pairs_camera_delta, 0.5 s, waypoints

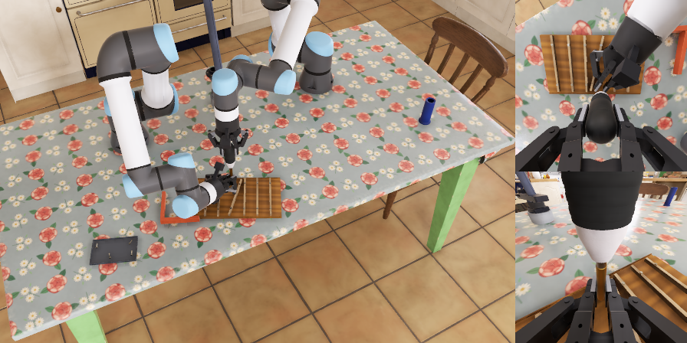R -97 24 1800, 46 -30 83, 87 36 -35, 10. L -95 -73 1704, 1 71 70, -100 1 0, 35. Camera 2151, -1 -68 -73

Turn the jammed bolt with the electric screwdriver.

R: position x=+0 y=+0 z=+0 rotation rx=-0.2 ry=+0.3 rz=-0.2 grip=-10 | L: position x=+0 y=+1 z=+1 rotation rx=+0.1 ry=+0.0 rz=+0.0 grip=-10
